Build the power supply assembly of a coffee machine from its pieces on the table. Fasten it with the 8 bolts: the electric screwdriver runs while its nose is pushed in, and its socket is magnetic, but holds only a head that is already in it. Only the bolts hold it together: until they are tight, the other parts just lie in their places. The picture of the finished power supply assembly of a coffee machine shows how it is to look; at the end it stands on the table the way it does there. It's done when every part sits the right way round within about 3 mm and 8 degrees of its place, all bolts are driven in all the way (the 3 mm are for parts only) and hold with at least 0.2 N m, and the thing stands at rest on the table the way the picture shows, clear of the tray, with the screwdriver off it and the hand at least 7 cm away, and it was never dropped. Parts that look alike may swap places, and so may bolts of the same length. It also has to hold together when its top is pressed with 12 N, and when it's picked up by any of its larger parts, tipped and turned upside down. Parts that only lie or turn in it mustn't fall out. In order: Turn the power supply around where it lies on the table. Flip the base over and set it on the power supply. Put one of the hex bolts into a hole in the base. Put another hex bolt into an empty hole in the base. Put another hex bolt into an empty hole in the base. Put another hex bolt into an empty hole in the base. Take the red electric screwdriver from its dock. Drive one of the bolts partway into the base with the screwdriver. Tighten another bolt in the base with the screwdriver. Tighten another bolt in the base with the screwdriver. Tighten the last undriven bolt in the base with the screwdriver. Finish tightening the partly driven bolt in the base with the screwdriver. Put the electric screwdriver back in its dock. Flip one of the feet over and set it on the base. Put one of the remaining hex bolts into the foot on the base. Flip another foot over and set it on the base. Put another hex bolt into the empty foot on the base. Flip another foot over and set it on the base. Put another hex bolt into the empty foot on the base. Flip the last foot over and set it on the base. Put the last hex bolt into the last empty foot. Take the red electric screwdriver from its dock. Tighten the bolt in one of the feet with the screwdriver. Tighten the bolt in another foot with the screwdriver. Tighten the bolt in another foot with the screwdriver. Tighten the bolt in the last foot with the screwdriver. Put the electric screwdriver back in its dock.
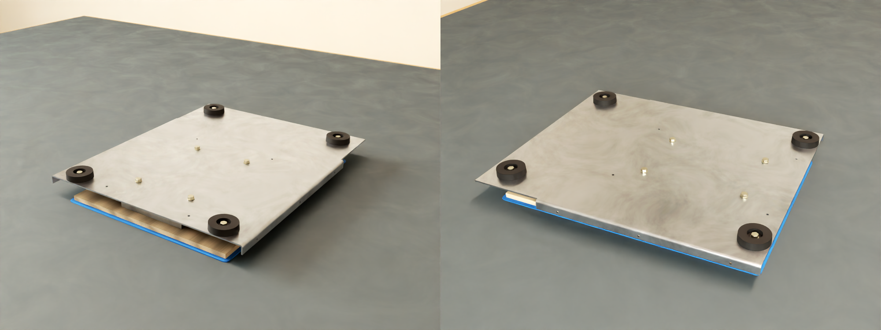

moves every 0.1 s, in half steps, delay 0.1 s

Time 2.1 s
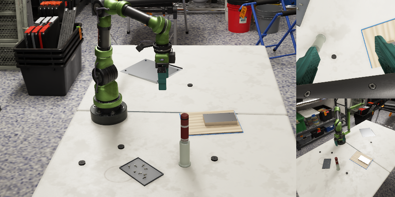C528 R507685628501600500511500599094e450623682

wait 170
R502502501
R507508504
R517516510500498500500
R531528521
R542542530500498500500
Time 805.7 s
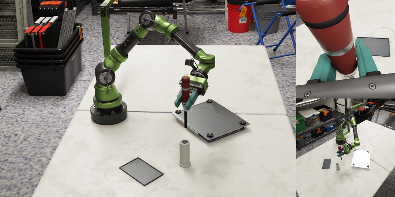C528 R522697603453544423415500553034e494642693

R511528601500478500500e460480551
R509532599501478502500
R506532596502478501500
R502528595502476499500
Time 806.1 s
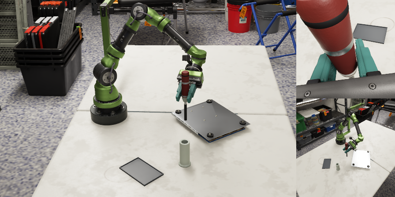C528 R524702624467543416407500537034e485637704

R497524594500476500500
R493522593500476500500
R493522593500476500500
R487522595500476500500e465488508
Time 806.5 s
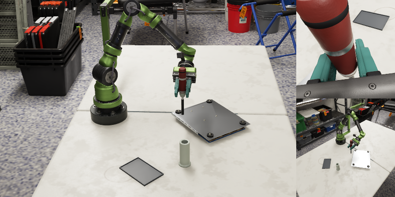C528 R524708646484543411402500518034e475633710

R481522597501474502500e469486492
R482518586502476499500
R486514568502482499500e486494494
R490514544501490502500
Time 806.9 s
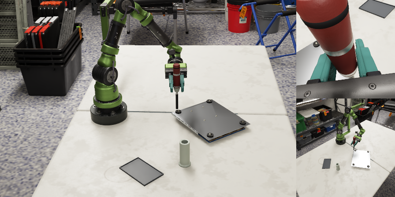C528 R521712666501543410400500499034e468630710

R495516518500496500500
R499516504
R501510502
R500504500
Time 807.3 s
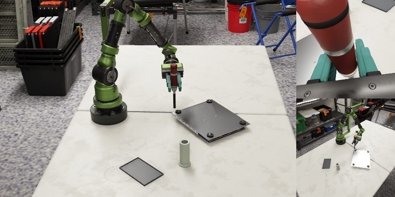C528 R519716672506543410400500494034e469631711

hold
hold
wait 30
R504500501
R510500499
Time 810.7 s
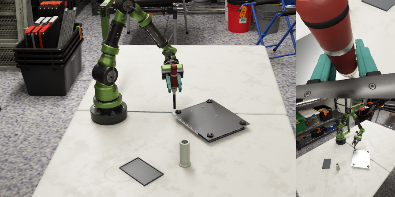C528 R519717672506544410400500494034e469631711

R512502499
R512504499
R512504499
R510504499
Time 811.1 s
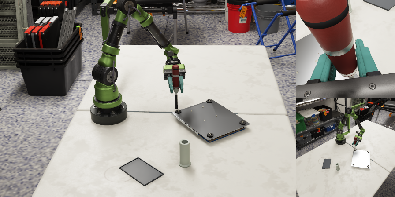C528 R522717672506544410400500494034e471632712

R508504498
R504504499
R502504499
hold
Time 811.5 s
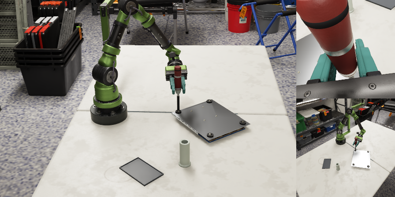C528 R524718671506544410400500494034e473633713

R501502502
hold
R499500502
R498500501
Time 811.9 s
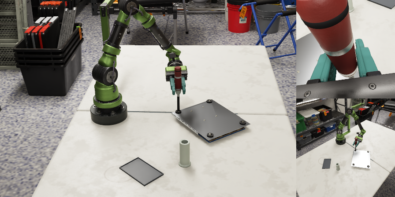C528 R524719672506544410400500494034e473633713

R496500501
hold
R499502498
R501502498501500502500
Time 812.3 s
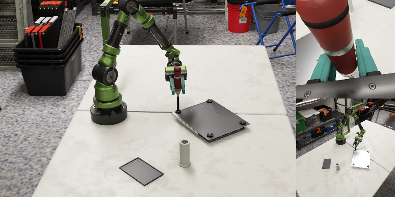C528 R523719672506544410400501494034e473633713

R504502499
R502502501
R501502504
R499502504
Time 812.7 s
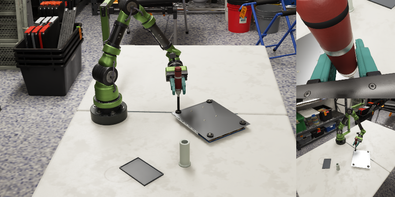C528 R524719672506544410400500494034e473633714

R497504503
hold
R499502498
hold
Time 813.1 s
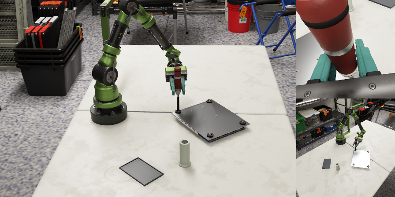C528 R523720672506544410400500494034e473633714

R502500499
R502502501
R502504501
hold
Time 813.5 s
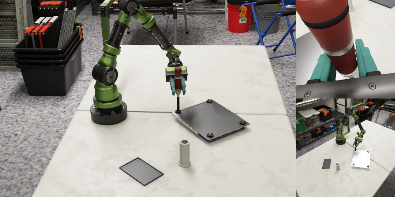C528 R524720672505544410400499494034e474633714

R502504499
R502506499
hold
R500504500
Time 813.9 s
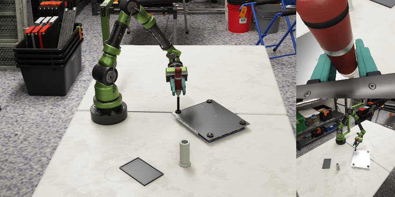C528 R524720672505544410400499494034e474634714

hold
R498504499
hold
hold
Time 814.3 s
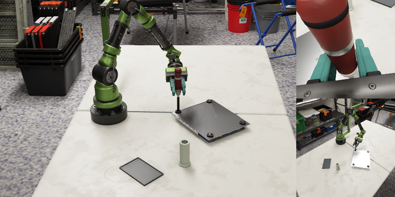C528 R524720672506544410400500494034e474634714

hold
R498502501
R498498501
R500498500
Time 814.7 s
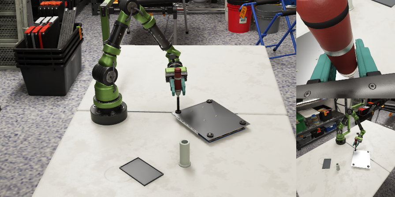C528 R523720672506544410400500494034e474633714

R500498500
hold
hold
hold
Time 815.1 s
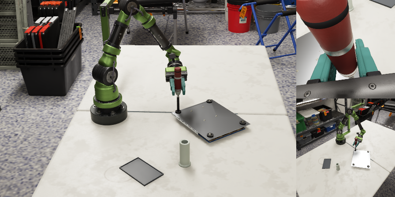C528 R524720672506544410400500494034e473633714

hold
hold
hold
hold
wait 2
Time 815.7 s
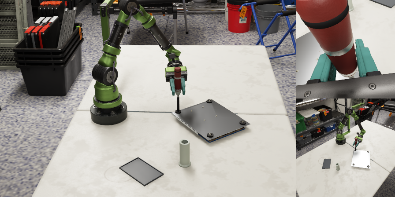C528 R523720672506544410400500494034e473633714

hold
hold
hold
hold
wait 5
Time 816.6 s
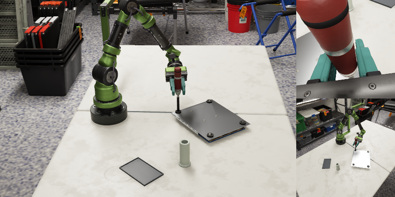C528 R523720672506544410400500494034e473633714

hold
hold
hold
R500498500
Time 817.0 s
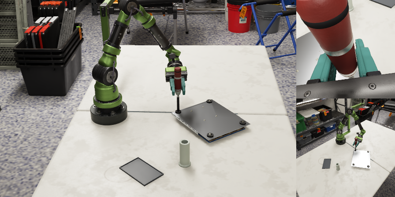C528 R523720672506544410400500494034e473633714

hold
R498498501
R496498501
R498498499
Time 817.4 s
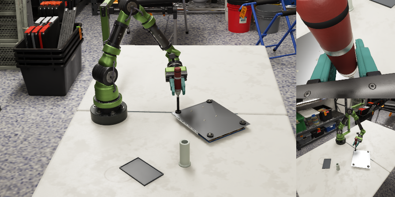C528 R523720672506544410400500494034e473633714

R501498498
R504498499
R506498500
R505498503
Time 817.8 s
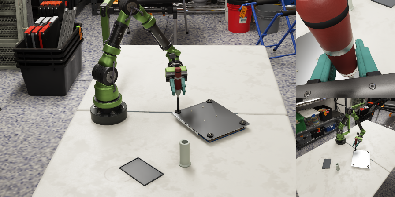C528 R524720672505544410400500494034e473633714

R502498506
R497498505
R496498499
R497500497
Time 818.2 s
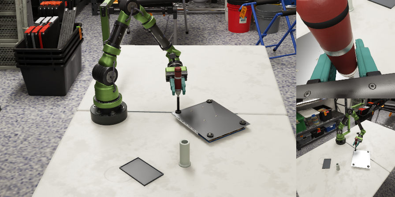C528 R524720672506543410400500494034e474634714

R501500496
hold
R504498501
R503498503
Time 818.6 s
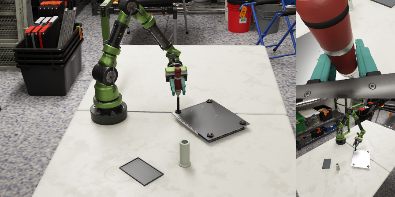C528 R524720672506544411400500494034e473633713

R500498506
R499500504
R500500500
R499502498
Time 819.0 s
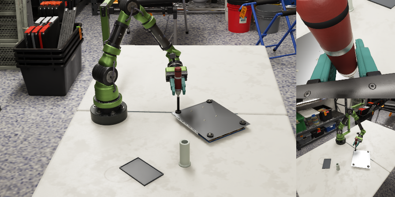C528 R524720672506543410400499494034e474634714

R499504498
R500504500
R500506500
hold
